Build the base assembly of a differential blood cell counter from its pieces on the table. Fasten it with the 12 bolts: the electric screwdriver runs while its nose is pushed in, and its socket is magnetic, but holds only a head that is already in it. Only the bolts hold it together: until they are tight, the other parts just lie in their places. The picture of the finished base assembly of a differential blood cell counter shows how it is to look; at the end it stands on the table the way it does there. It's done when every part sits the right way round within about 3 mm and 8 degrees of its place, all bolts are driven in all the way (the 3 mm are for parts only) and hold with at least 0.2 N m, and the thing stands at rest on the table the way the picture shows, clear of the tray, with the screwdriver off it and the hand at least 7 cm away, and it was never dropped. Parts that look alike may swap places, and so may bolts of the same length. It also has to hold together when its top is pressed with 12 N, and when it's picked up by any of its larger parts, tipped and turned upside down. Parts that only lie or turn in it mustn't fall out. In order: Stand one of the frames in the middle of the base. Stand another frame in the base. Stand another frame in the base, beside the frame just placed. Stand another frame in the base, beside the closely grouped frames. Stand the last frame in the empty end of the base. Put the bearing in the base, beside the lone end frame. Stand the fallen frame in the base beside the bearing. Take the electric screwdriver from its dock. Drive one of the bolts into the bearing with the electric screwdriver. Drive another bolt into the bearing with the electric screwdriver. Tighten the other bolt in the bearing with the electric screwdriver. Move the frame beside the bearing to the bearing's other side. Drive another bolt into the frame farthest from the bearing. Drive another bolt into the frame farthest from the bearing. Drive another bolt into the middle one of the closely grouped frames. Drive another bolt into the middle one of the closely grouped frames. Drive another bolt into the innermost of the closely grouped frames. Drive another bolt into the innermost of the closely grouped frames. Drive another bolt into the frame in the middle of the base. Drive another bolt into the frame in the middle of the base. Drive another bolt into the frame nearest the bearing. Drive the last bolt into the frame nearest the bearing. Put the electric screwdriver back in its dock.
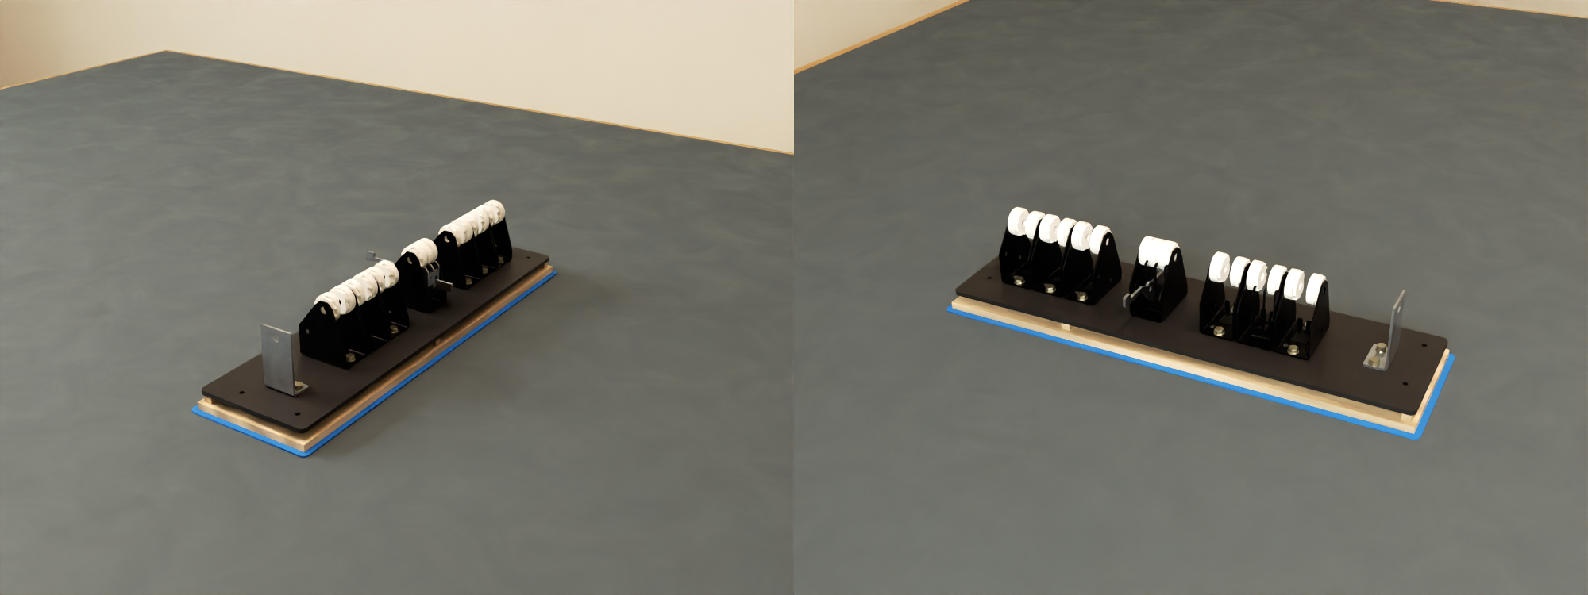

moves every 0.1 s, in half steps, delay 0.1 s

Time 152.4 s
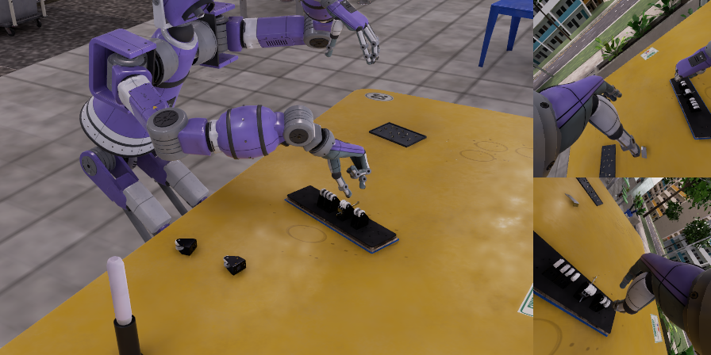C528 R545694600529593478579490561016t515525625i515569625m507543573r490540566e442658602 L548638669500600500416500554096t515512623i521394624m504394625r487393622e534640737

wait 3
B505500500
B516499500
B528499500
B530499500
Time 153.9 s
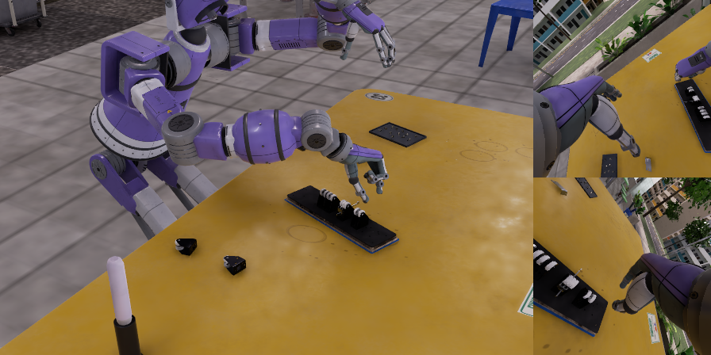C528 R554694594529593478579490561016t515525625i515569625m507543573r490540566e450658596 L557638662500600500416500554096t515512623i521394624m504394625r487393622e543640731

hold
hold
hold
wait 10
R496490501
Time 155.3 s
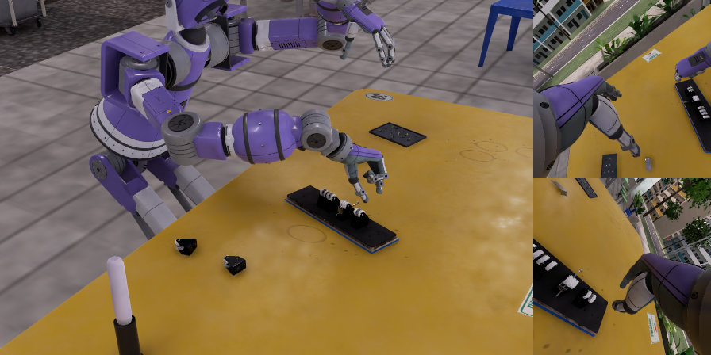C528 R554694594529593478579490561016t515525625i515569625m507543573r490540566e451658596 L557638662500600500416500554096t515512623i521394624m504394625r487393622e543640731

R490478503
R467480509497498497500
R439494519493496496500
R416508527490494494500
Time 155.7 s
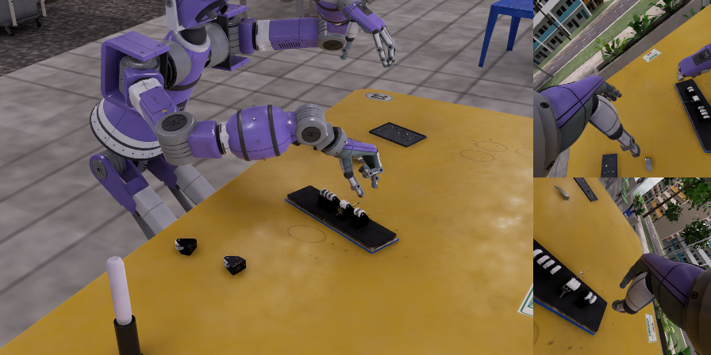C528 R548691596531592476578490562016t515525625i515569625m507543574r490540566e443658592 L557638662500600500416500554096t515512623i521394624m504394625r487393622e543640731

R409514531492492494500
R404516529492492494500e400500476
R403516525490492494500
R403516518490494494500
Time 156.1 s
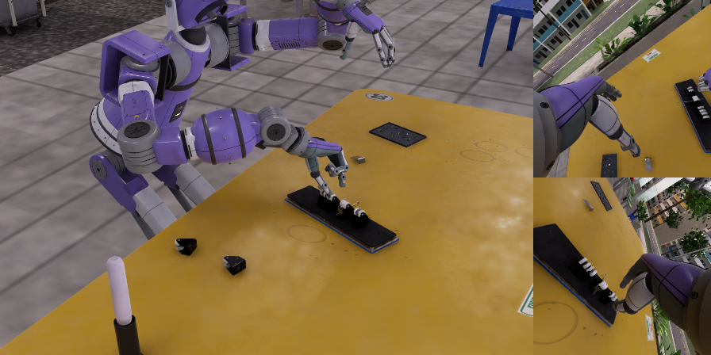C528 R527694602537588470573491567016t515525625i515569625m507543574r490540566e422658587 L557638662500600500416500554096t515512623i521394624m504394625r487393622e543640731

R402516513492492494500
R399518501490492494500
R402518490490492494500
R404518475490492494500
